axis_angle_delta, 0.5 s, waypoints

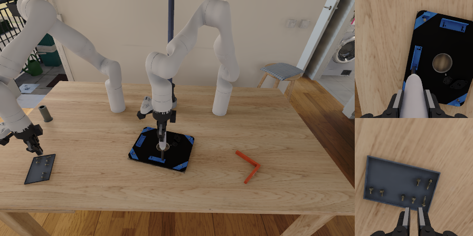R 494 -573 88, 1 7 -100, -88 -47 -4, 10. L 489 -15 203, 0 0 -100, -100 6 0, 30. Camera 1072 28 783, -77 2 -64, 0 100 4

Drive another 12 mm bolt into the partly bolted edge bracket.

right position: 0.5 -1.9 -4.2; rotation: -0.33 0.10 -0.94 11.5
left position: 0.0 0.0 0.1; gripper: 0.0
